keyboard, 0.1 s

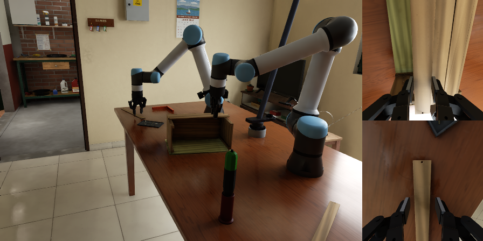R -294 520 1770, 0 100 0, -78 0 -63, 46. L 178 373 1271, -2 98 18, -17 -18 97, 31. Camera 561, 1 31 95, 100 -2 0

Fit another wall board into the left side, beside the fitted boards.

L> x10
